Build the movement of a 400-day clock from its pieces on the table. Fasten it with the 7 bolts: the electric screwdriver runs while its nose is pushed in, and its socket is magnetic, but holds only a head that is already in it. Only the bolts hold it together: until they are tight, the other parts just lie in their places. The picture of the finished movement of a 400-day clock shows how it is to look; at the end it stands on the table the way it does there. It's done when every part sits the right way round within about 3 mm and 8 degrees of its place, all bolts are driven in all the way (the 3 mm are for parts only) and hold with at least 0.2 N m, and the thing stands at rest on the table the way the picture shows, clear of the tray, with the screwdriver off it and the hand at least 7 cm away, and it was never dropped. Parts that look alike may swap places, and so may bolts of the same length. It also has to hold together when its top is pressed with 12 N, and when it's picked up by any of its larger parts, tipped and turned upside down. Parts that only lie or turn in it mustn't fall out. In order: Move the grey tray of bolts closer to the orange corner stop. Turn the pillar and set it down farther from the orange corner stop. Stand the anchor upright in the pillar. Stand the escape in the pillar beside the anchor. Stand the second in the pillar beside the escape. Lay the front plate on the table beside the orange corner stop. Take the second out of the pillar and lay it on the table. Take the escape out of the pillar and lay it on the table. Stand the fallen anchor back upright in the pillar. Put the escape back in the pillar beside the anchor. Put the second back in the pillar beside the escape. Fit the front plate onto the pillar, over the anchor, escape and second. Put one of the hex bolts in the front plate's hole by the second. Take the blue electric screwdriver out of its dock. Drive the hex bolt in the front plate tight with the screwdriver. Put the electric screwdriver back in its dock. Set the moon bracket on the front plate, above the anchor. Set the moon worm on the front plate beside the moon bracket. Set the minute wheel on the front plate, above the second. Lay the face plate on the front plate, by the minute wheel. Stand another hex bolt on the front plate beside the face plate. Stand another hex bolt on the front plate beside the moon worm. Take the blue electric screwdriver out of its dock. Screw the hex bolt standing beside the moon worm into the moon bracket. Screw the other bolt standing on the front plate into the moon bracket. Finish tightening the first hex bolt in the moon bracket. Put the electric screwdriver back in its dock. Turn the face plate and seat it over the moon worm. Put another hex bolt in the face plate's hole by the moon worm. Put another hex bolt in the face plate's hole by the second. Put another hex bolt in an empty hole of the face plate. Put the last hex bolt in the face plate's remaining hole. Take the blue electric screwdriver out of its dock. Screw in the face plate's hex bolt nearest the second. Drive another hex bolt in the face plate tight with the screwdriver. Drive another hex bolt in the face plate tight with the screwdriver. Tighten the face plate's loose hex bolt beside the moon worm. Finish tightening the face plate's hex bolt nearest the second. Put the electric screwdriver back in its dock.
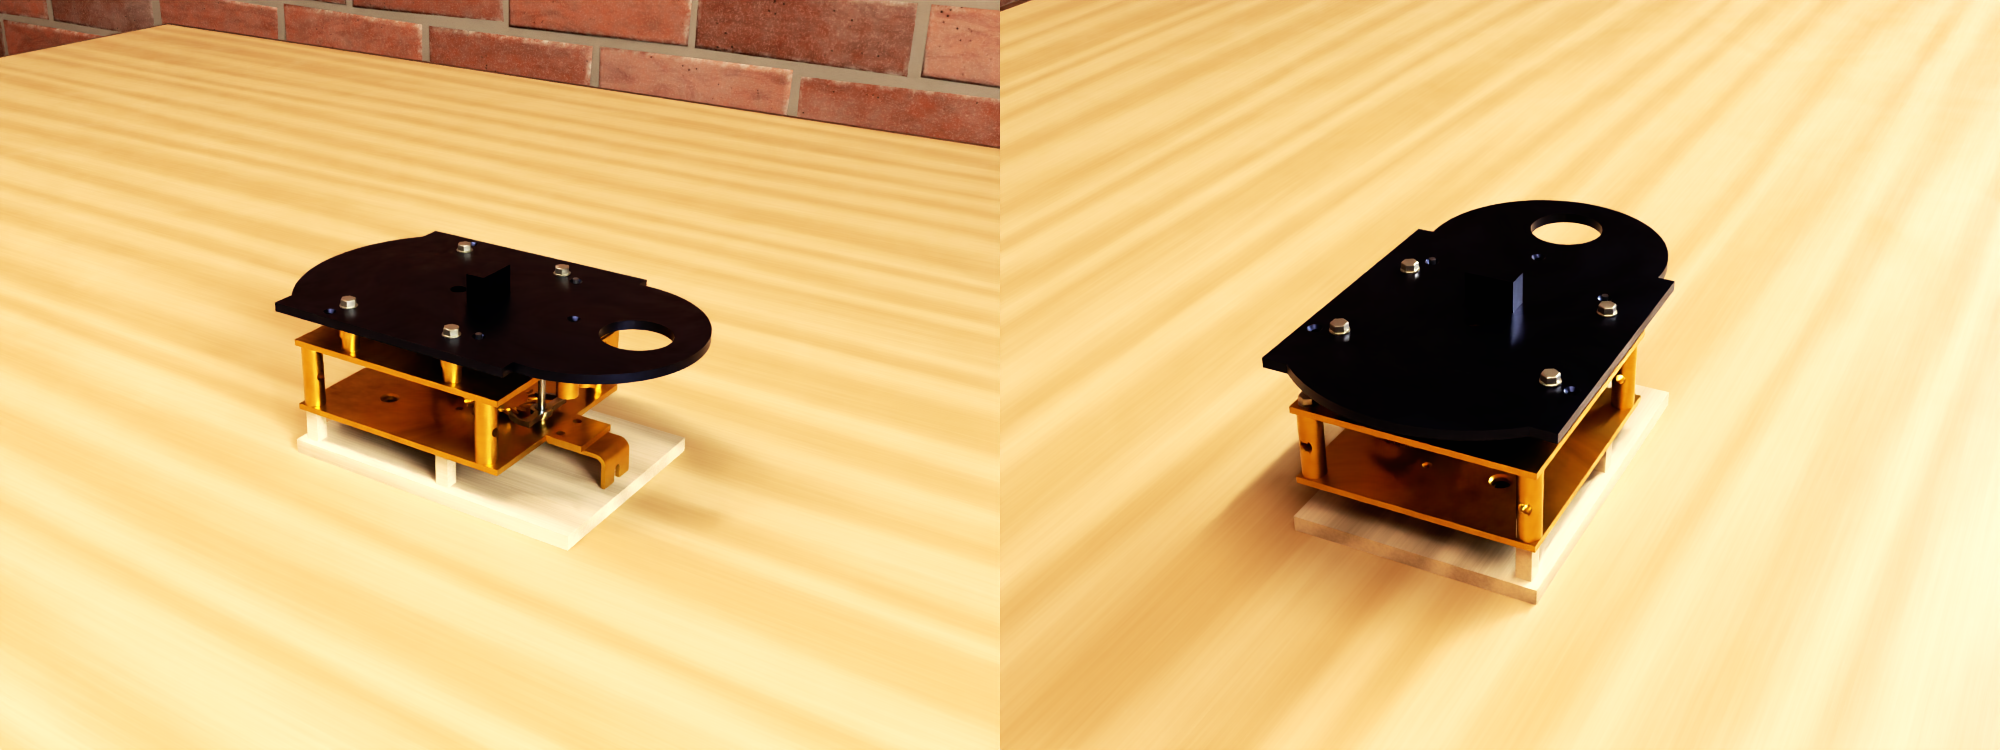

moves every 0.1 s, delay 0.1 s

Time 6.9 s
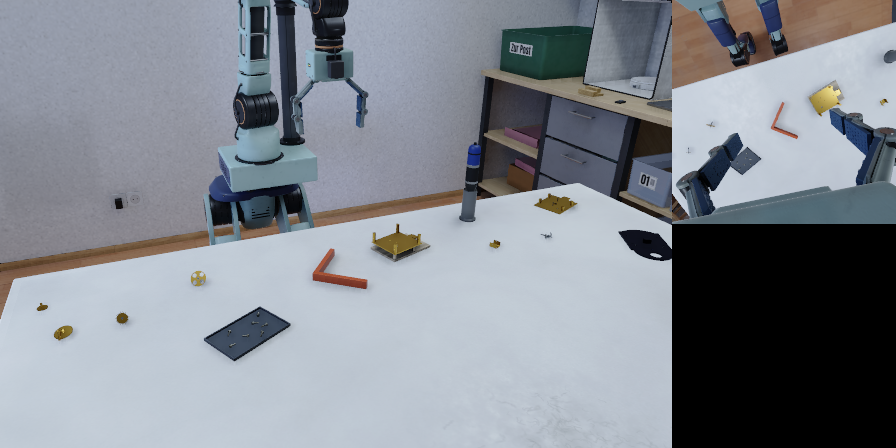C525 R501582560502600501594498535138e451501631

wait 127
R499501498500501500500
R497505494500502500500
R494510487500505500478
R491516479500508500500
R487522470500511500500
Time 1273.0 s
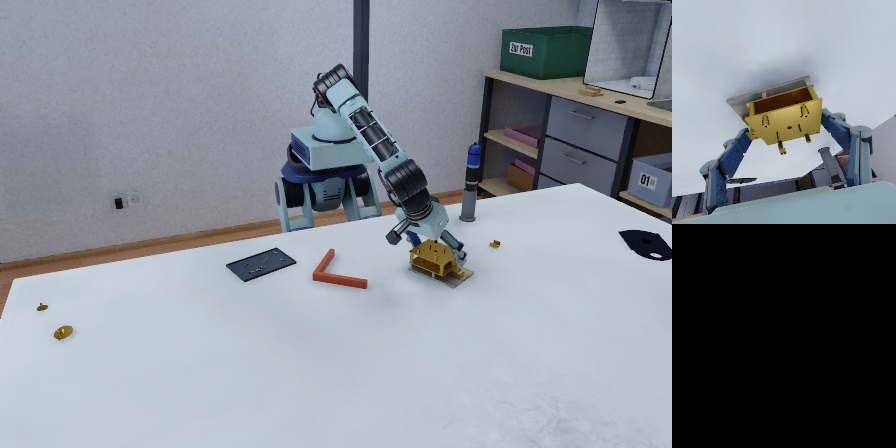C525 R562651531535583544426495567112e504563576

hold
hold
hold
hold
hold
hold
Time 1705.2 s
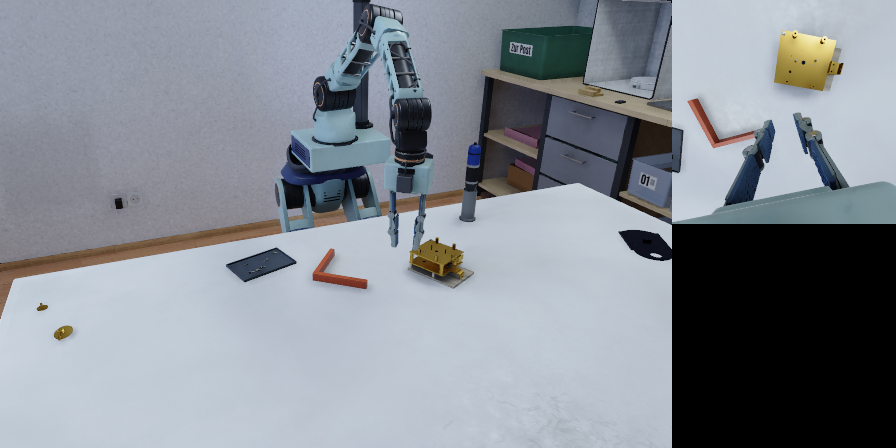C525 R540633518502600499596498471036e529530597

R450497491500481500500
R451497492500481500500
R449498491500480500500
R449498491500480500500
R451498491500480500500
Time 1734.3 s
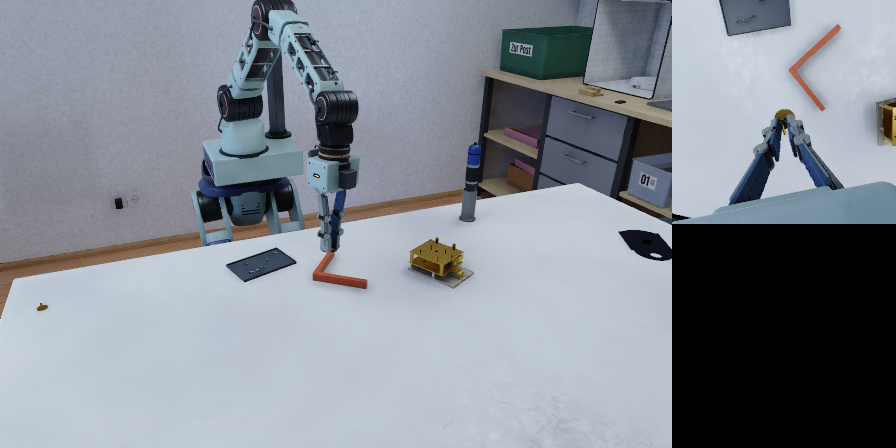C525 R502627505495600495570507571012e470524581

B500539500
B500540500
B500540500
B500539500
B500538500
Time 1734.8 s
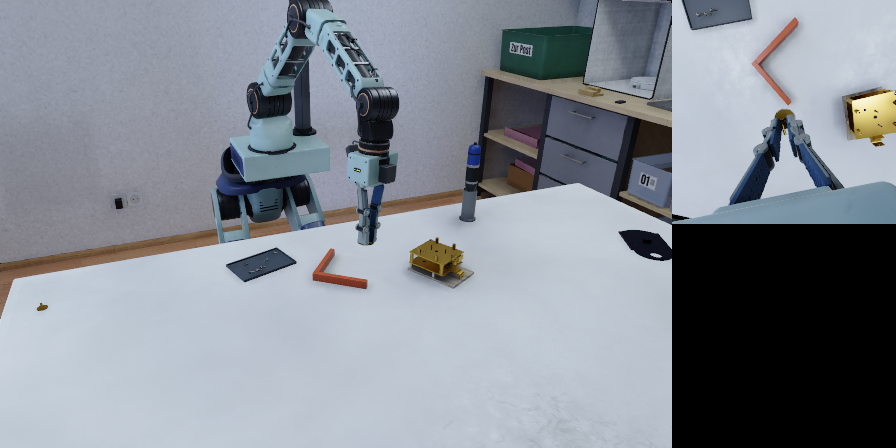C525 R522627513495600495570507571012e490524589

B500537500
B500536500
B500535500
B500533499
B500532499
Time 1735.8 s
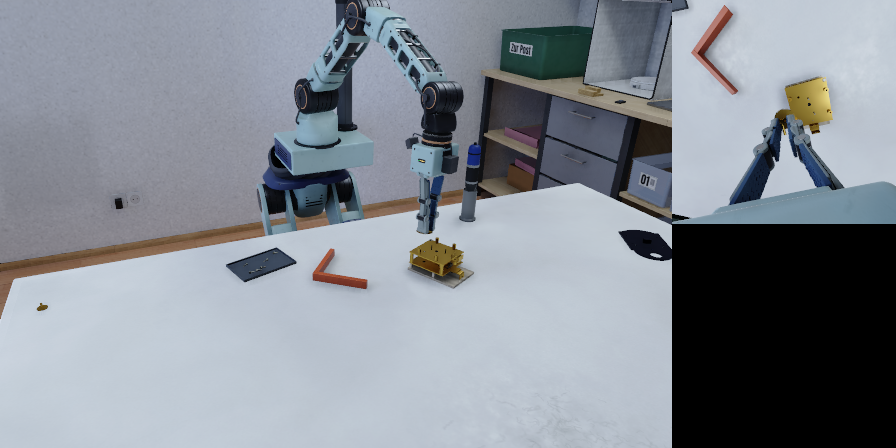C525 R556627526495600495570507571012e524524602

B500520500
B500517500
B500514500
B500511500
B500509500
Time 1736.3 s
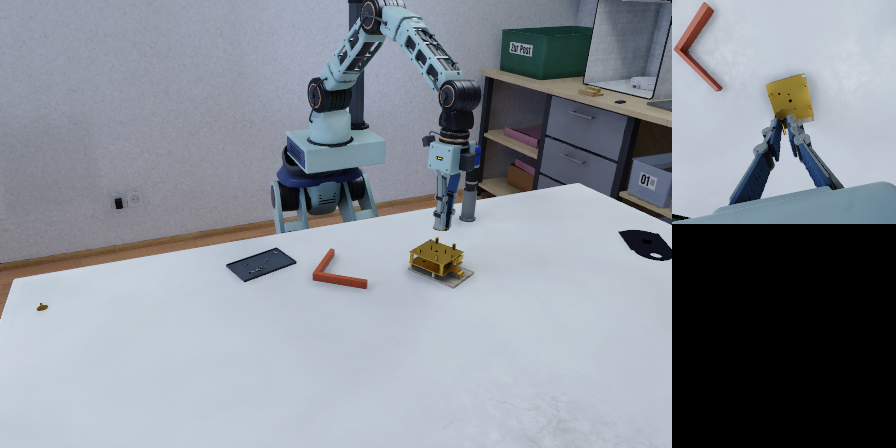C525 R565627530495600495570507571012e533524605

B500506500
hold
hold
hold
hold
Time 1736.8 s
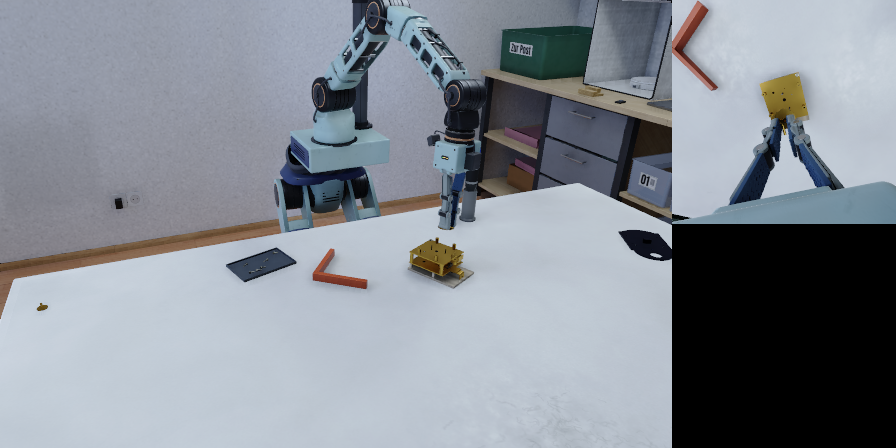C525 R568627531495600495570507571012e536524606

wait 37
R500501500
R500504500
R501509501
R501515501
R502520501
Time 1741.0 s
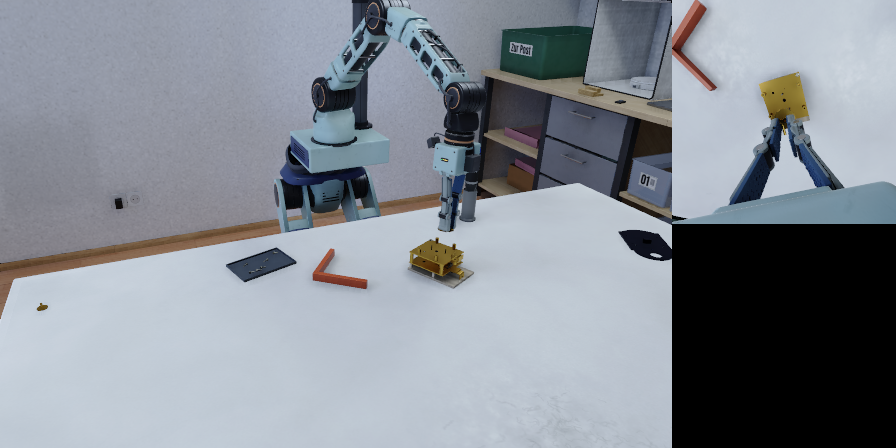C525 R568629531495600495570507571012e536525606

R502522501501499500500
R502519501
R502513500
R501507500
hold
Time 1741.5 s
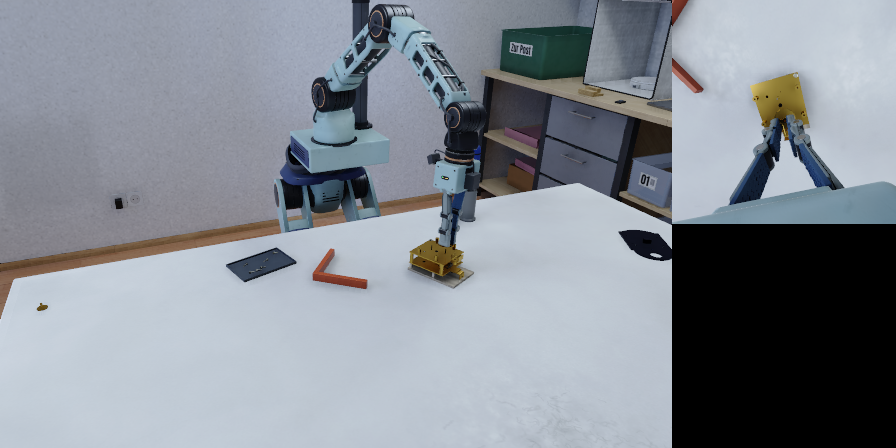C525 R569638531495600496569506572012e538529603

R500501500
hold
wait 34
R500501500
R500502500
R500502500
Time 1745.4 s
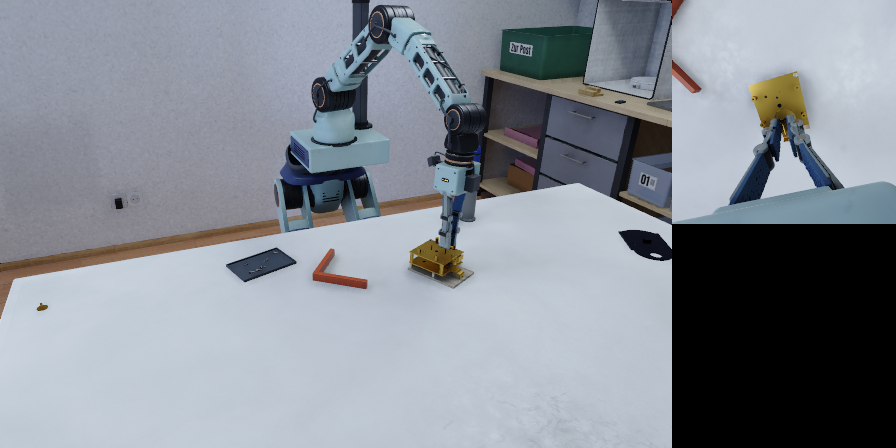C525 R569640531495600496569506572012e538529603

R500502500
hold
hold
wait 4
R500500500501501500500
R500500500501501501500
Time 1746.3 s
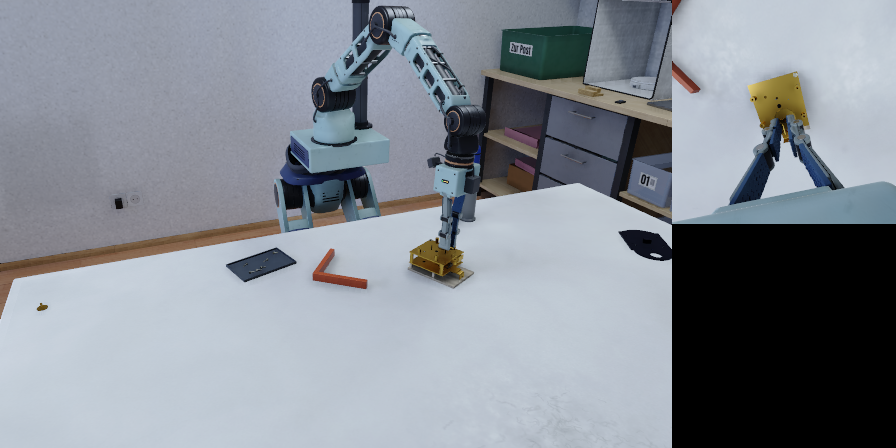C525 R569640531495600496569506572012e538530603

hold
hold
hold
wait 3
R500502500
R500504500
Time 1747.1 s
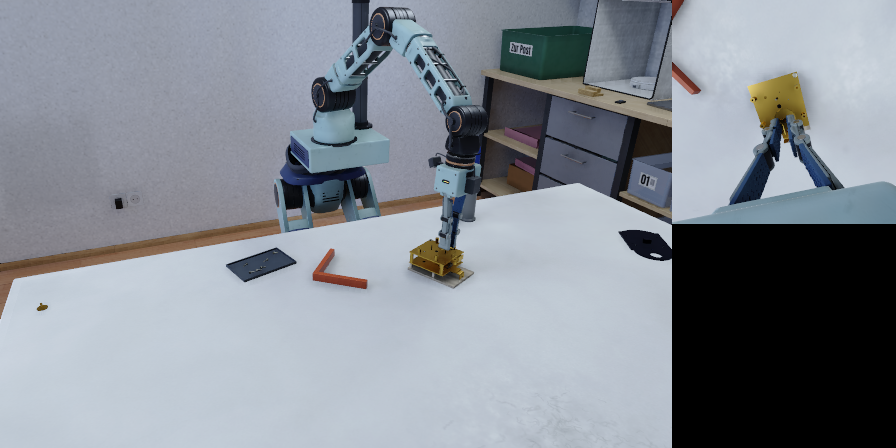C525 R569641531495600497570506571012e538530602

hold
hold
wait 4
R500500500
R500502500
R500504500
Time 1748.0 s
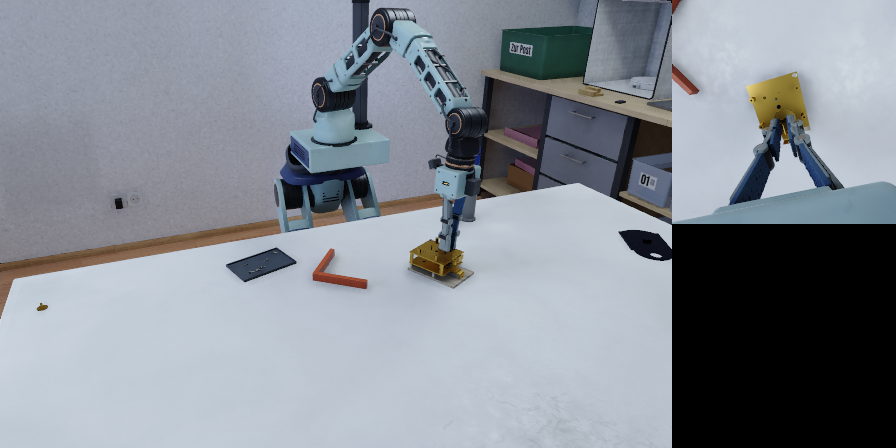C525 R569642531495600497570506571012e539531602

R500505500e500506500
R500504500
hold
R500500500
hold
hold
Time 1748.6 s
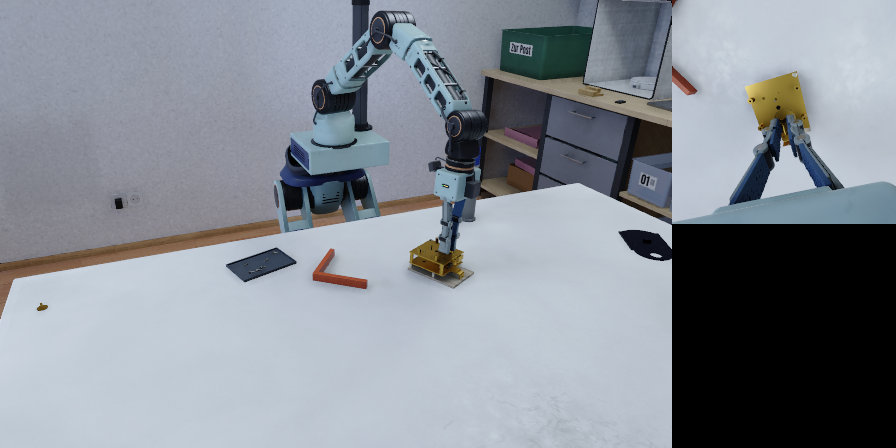C525 R569643531495600497570506571012e539533602

hold
hold
hold
R500502500
R500503500
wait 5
R500502500500500500514
R500502500500500500505
hold
hold
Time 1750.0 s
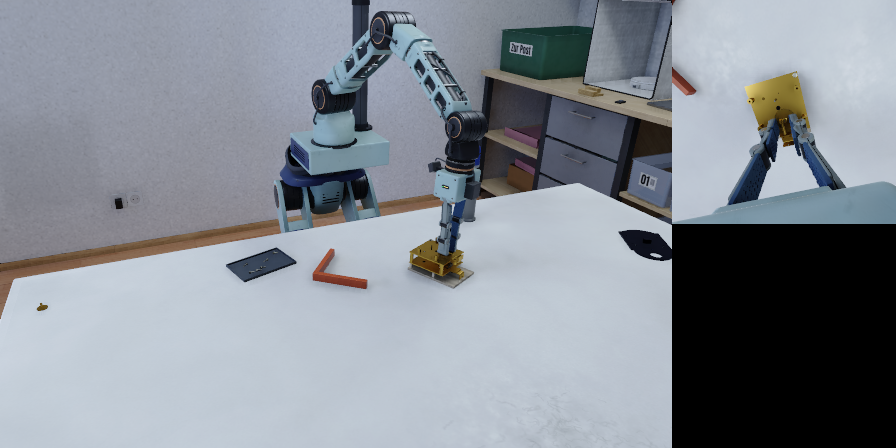C525 R569644531495600497570506571024e539533602

R500500500500500500507
hold
hold
hold
hold
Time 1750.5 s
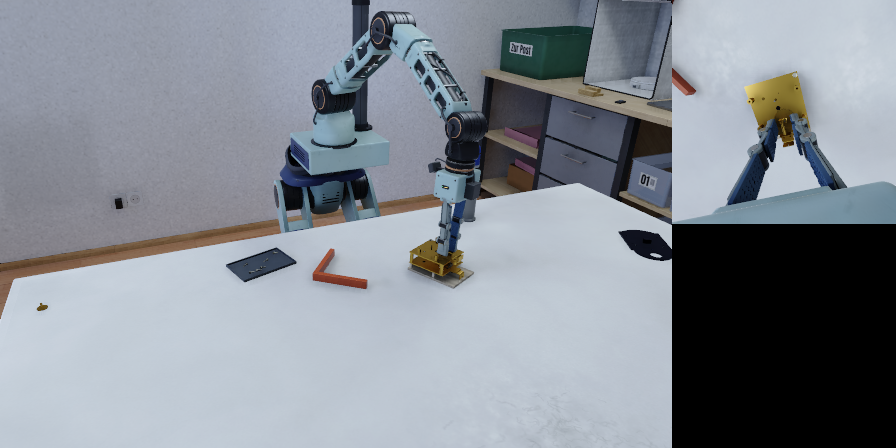C525 R569644531495600497570506571025e539533602

R500499500
R500497500
R500495500
R500493500
R500492500
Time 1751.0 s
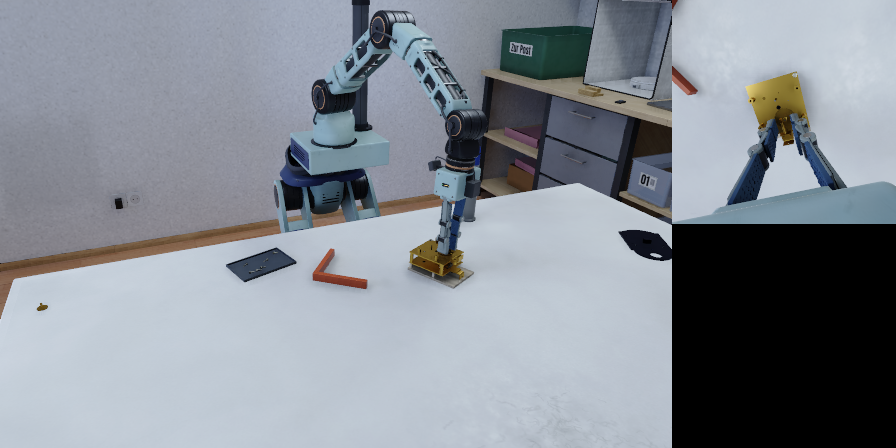C525 R569642531495600497570506571025e538532602

R500493500
R500496500
hold
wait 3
R500499500
R500493500
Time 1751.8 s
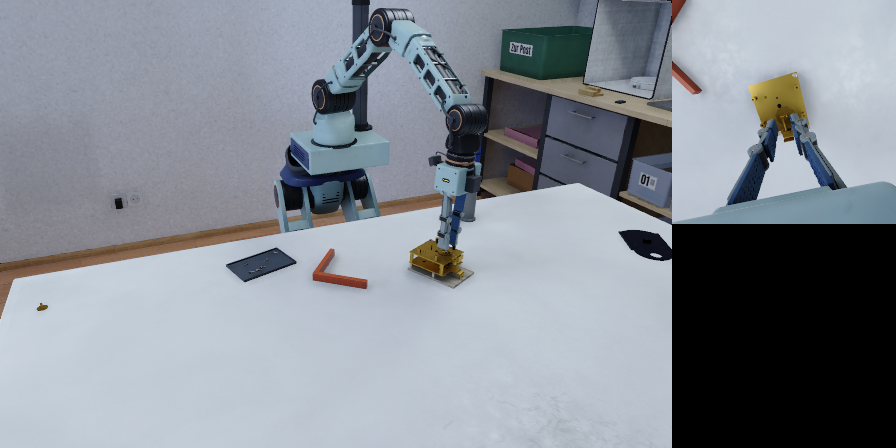C525 R569640531495600497570506571025e538531603

R500486500e500487501
R500484500e501482499
R500488500
R500497500
hold
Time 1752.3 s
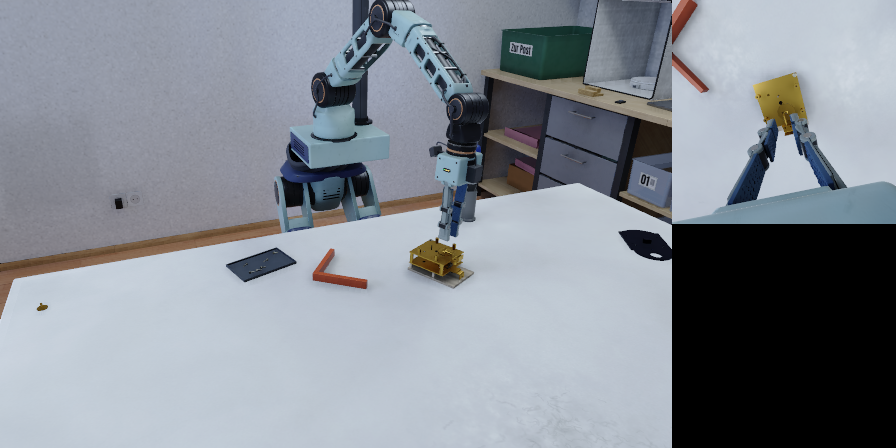C525 R569634531495600497570506571025e538525603

hold
hold
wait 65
R495500500
R489499500500500500511
R478499499500501500500
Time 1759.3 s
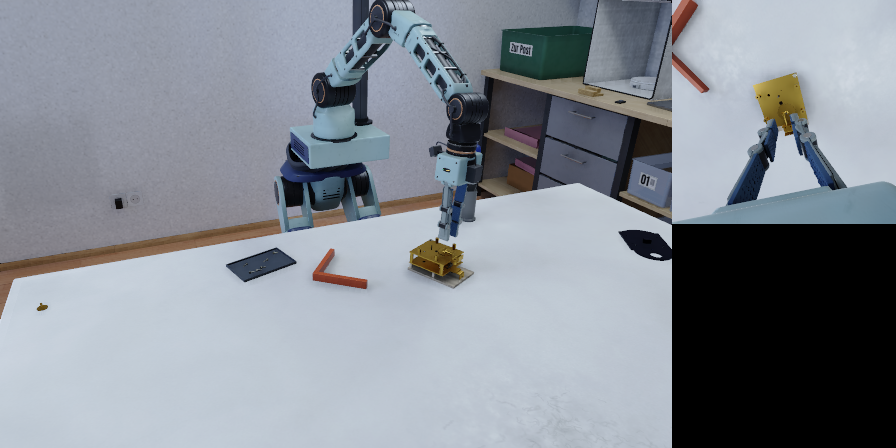C525 R569634531495600497570506571025e538526603

R468499499500501499500
R458499499501501499500
R453499499501501499500
R450500499501502499500
R449499498
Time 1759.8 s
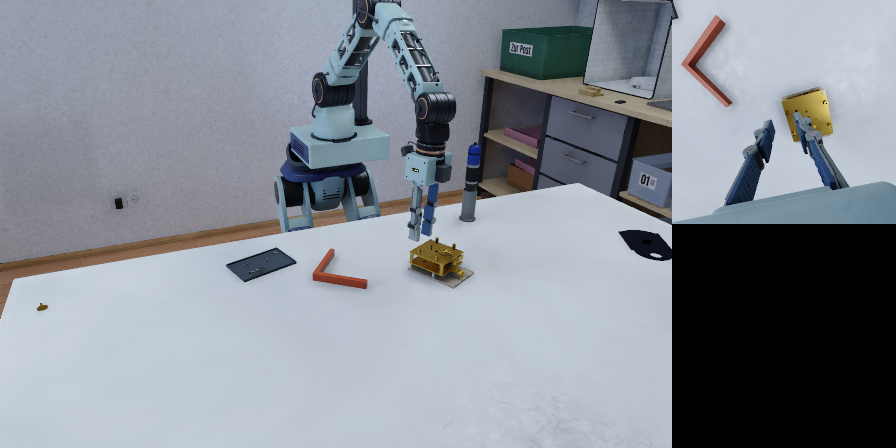C525 R550633531496600498571504570036e528520603

R449499498500502500500
R449499498500502500500
R449499499
R450499499501501499500
R450500499501502499500
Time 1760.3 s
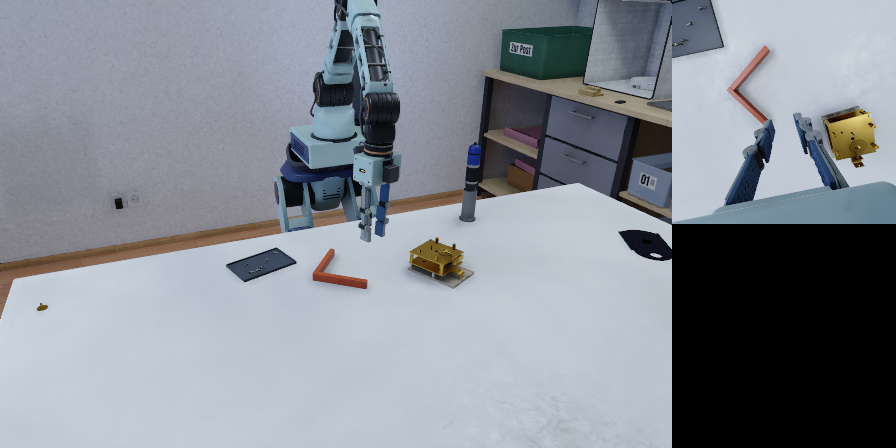C525 R522633529497600498573504568036e515516603

R449500499
R449499499501502500500
R450498499
R449499498500502499500
R449499498
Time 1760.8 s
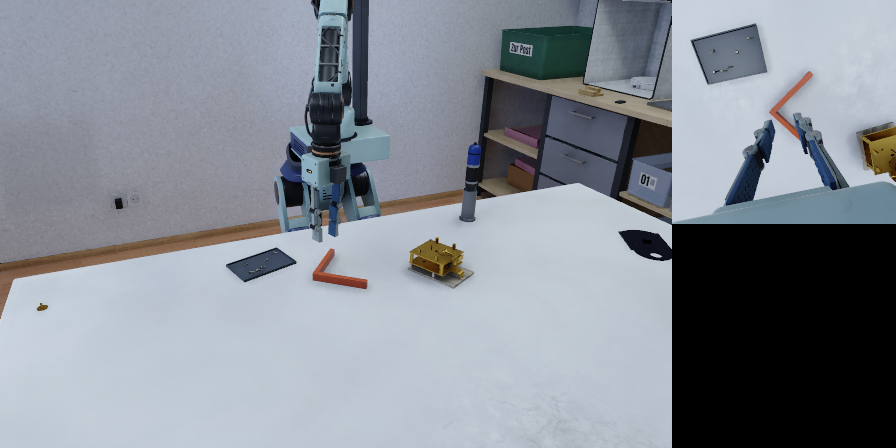C525 R494632529499600500575501566036e501515602

R449499499501502500500
R450499499501502500500
R450499498
R448499498500501499500
R450500497500502499500
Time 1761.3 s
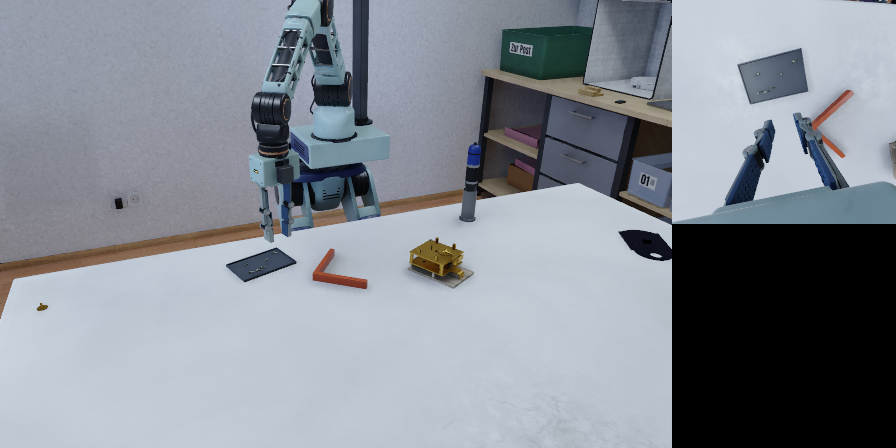C525 R467632528500600500577500563036e488518600

R450500498
R455500499501501500500
R462499499501501500500
R473499498500501500500
R483499499
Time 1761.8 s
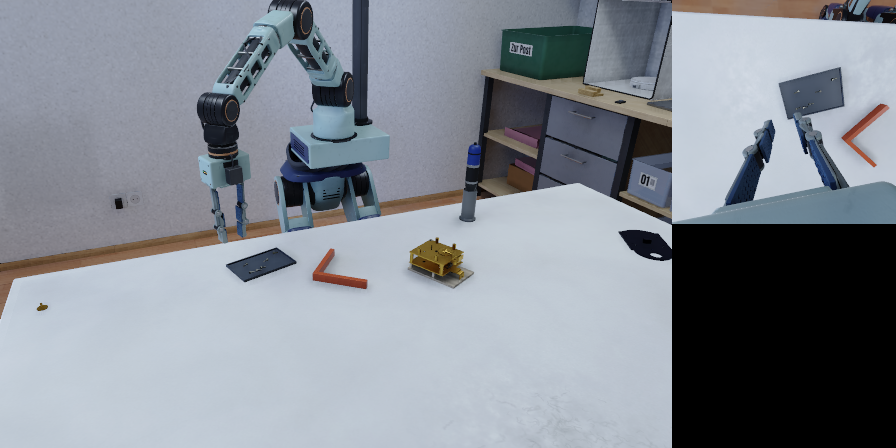C525 R441631527502600502579497562036e475526597

R492500500
hold
hold
hold
hold
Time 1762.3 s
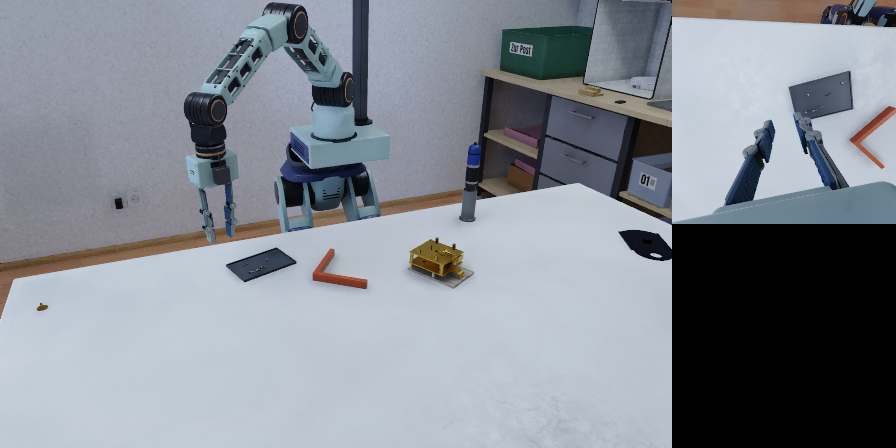C525 R437631527502600502579498561036e472527597

hold
B500497500
B500494500
B500490500
B500487500
B500484500
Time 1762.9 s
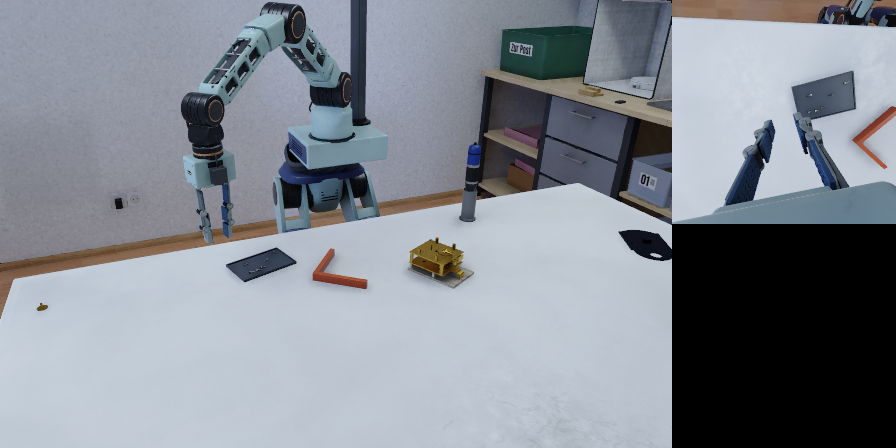C525 R435631526502600501579498561036e470527596

B500481500
B500478500
B500476500
B500473500
B500471500
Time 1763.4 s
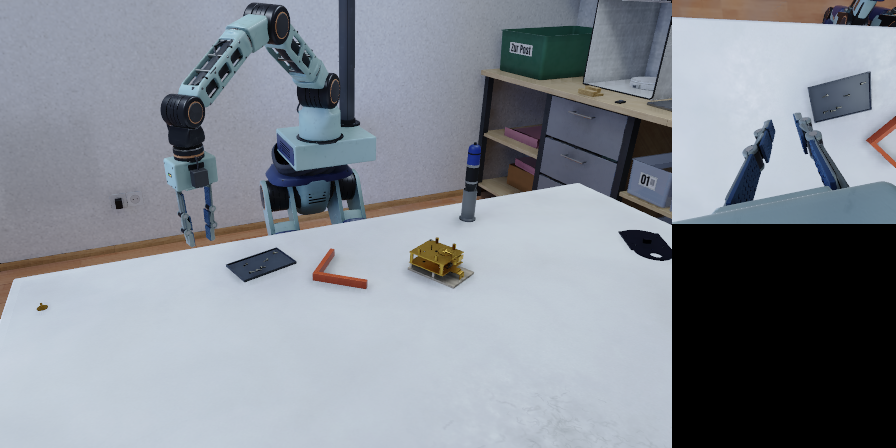C525 R425631522502600501579498561036e460527592

B500468500
B500466500
B500465500
B500465500
B500464500
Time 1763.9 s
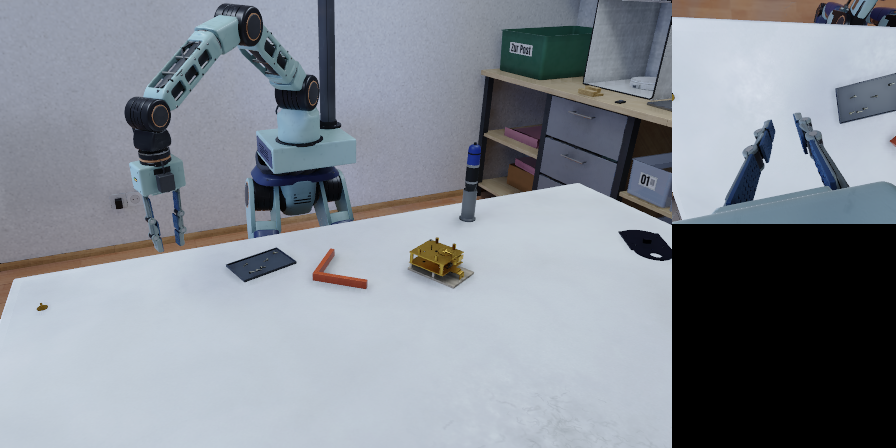C525 R410631516502600501579498561036e444527586

B500461500
B500461499
B500460499
B500461500
B500461500
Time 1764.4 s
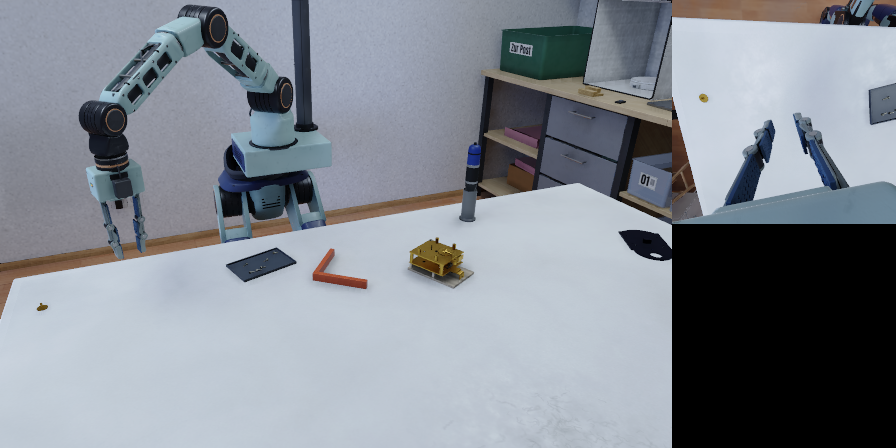C525 R388631508502600502579498561036e424527579

B500463500
B500463500
B500463500
B500465500
B500467500
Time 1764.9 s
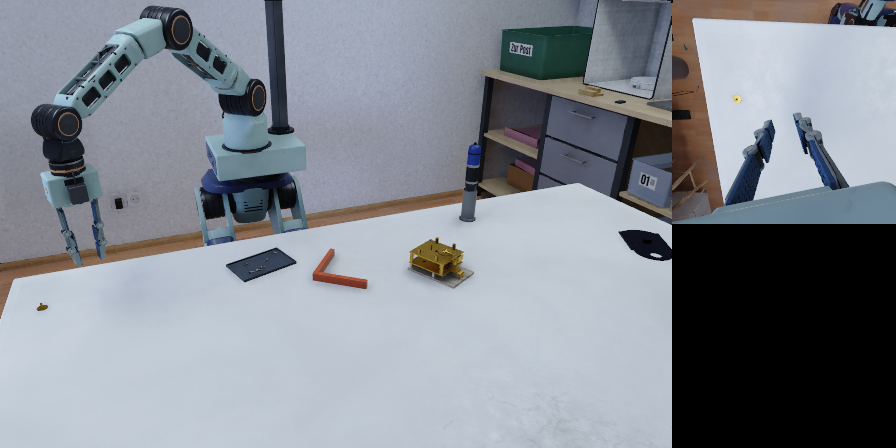C525 R371631501502600501579498561036e405527571

B500470500
B500471500
B500474500
B500476500
B500479500
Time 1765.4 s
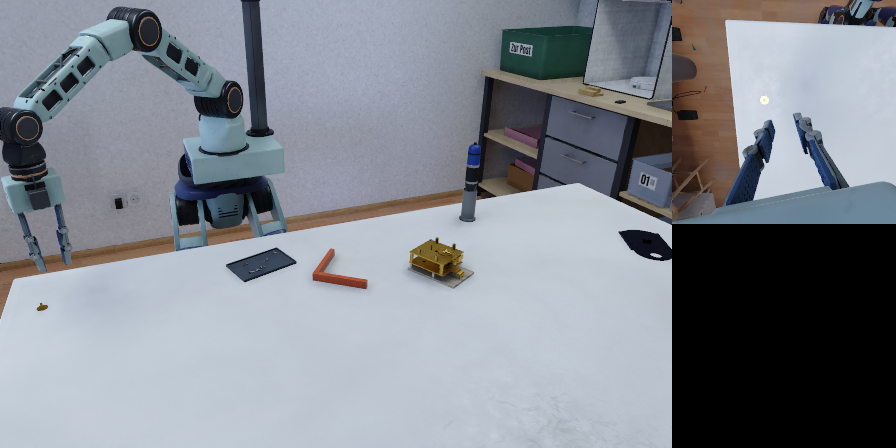C525 R355631495502600501579498561036e390527565

B500482500
B500485500
B500488500
B500491500
B500494500
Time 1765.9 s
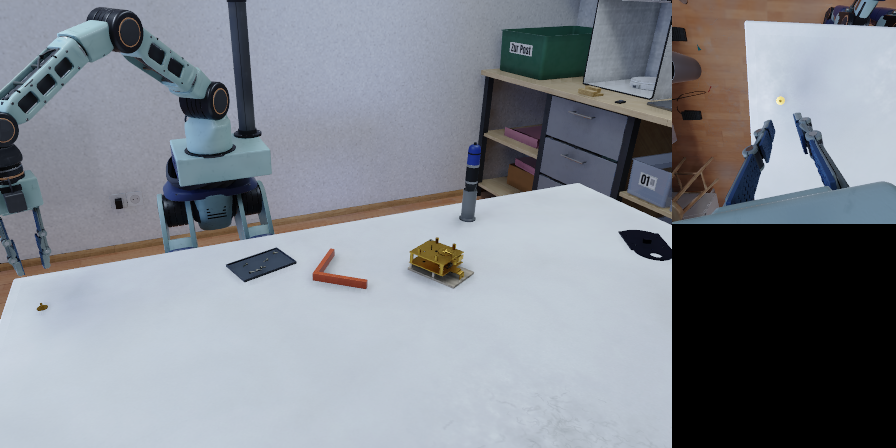C525 R345631492502600501579498561036e381527562

hold
hold
hold
hold
hold
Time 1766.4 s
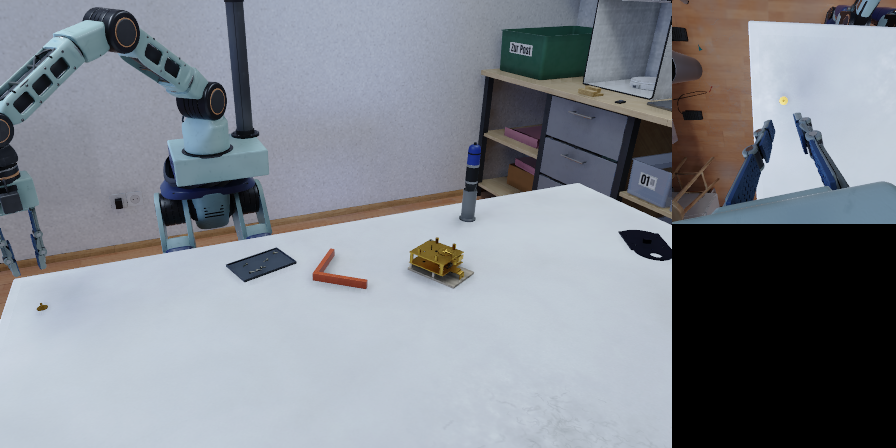C525 R344631491502600501579498561036e380527561

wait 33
R500501500
R500505501
R499511503500500500480
R498517504
R498522504
R499526504500499499500
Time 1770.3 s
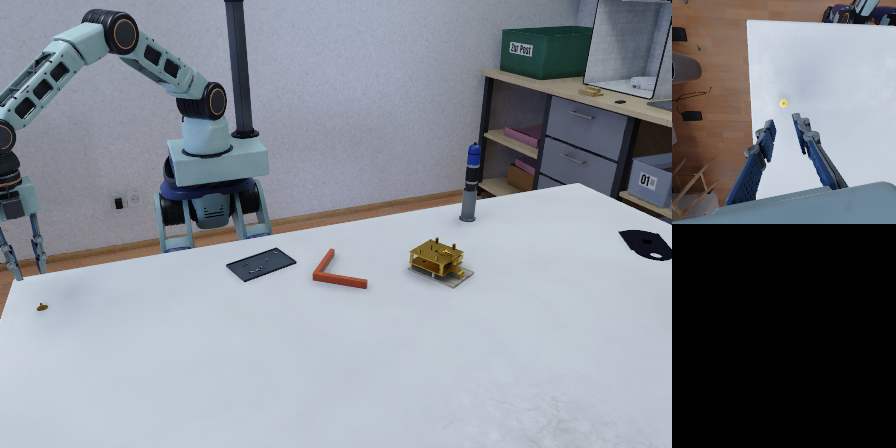C525 R343636492502600501579498561024e379528561

R500526503
R499522501
R500516501
R500510500
R500505501
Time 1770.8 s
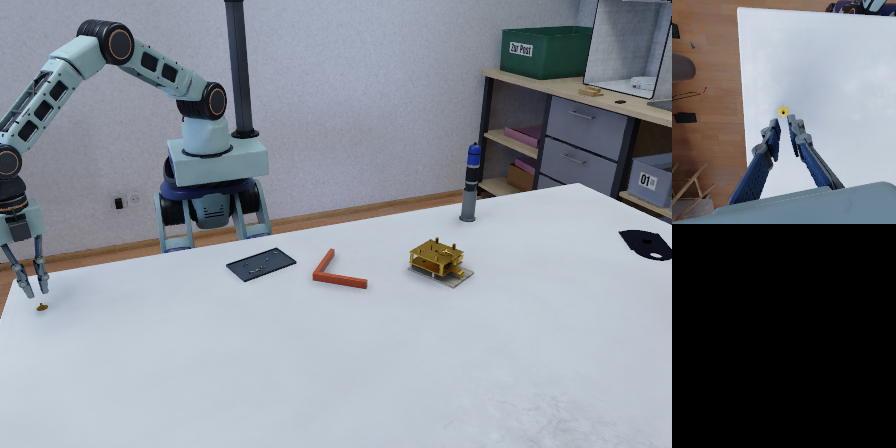C525 R343648493503600502579497562016e377533558

R500502500
hold
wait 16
R500501500
R500503500499499500500
R500506500
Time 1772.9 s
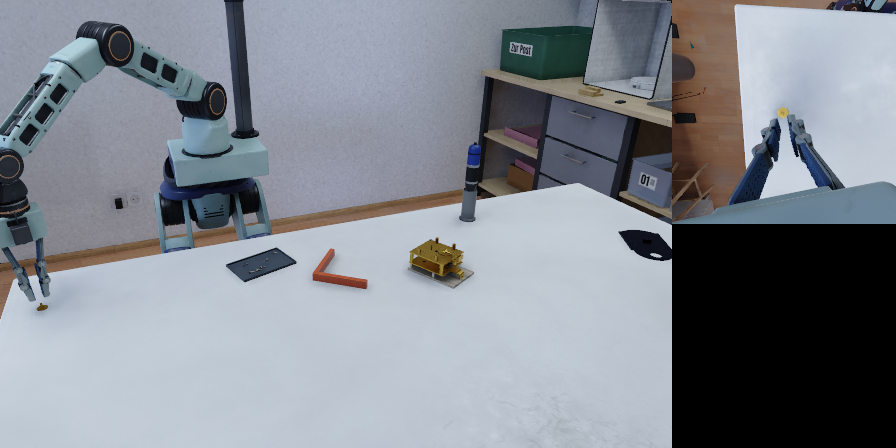C525 R343649493503600501579497562016e376534558

R500510500500498501500
R501512500500497501500
R501511500
R500509500
R500507500
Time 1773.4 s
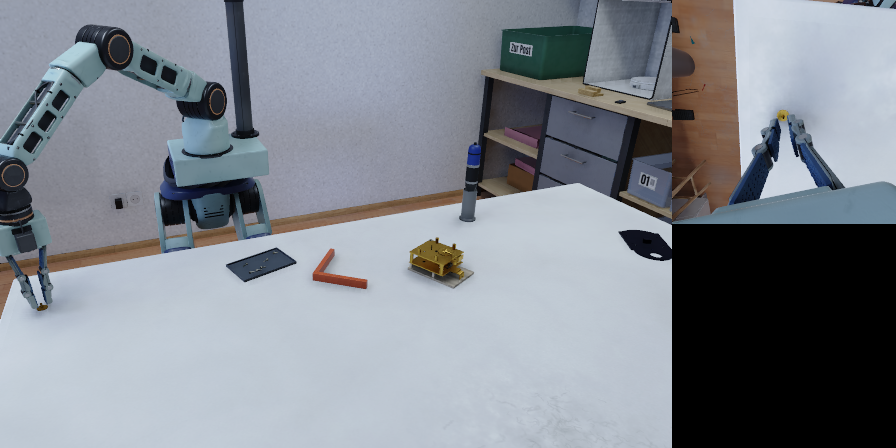C525 R343654493502600501576498564016e376536557

R500504500
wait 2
R500500500
hold
R500500500500500500484
hold
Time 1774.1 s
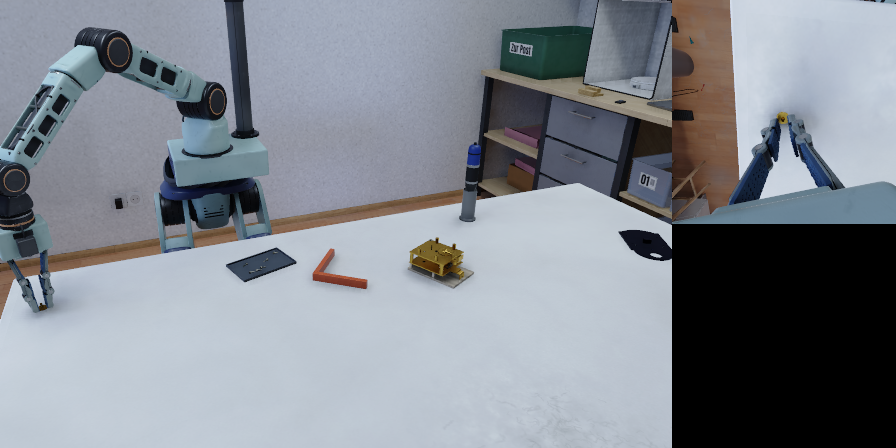C525 R343656493502600501576498564016e376537556

hold
hold
hold
hold
hold
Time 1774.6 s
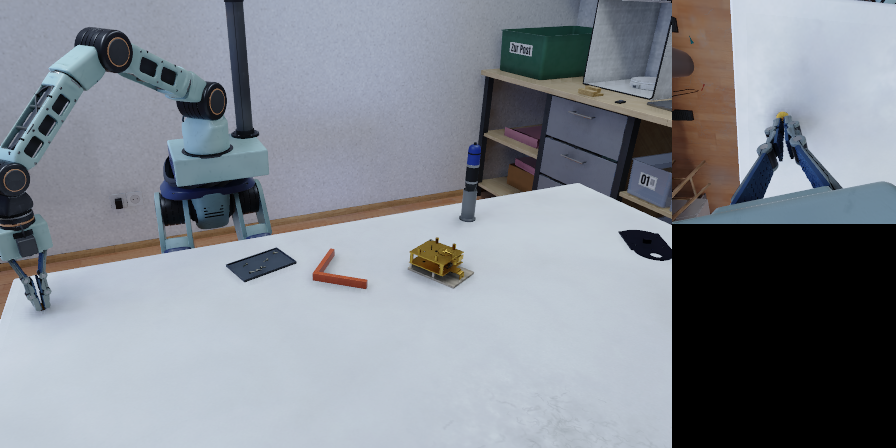C525 R343656493502600501576498564004e376537556

hold
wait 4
R500499500
R501495500
R500490500
R500486500
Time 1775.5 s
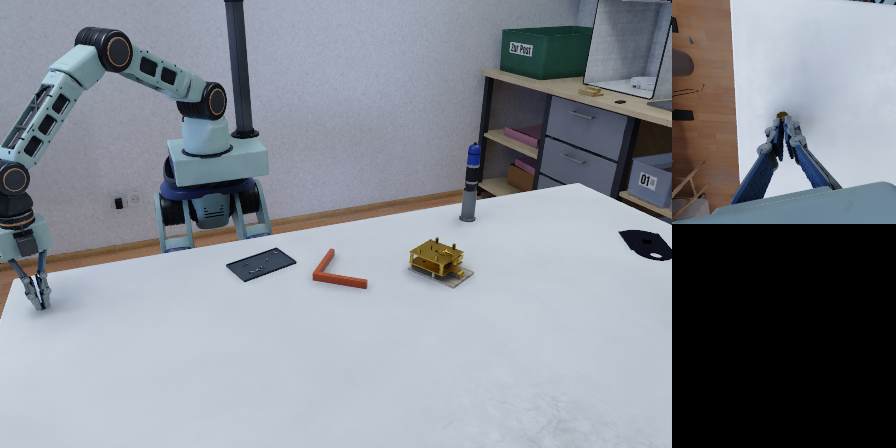C525 R343656493502600501576498564004e376536557

R500486500
R500488500
R500492500
hold
hold
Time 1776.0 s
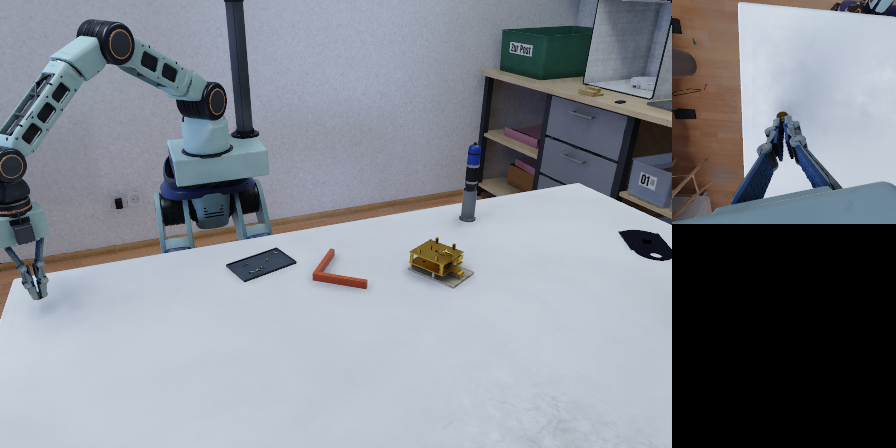C525 R343649493502600501576498564004e377533558

hold
hold
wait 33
R505499500
R512498501
R523496501
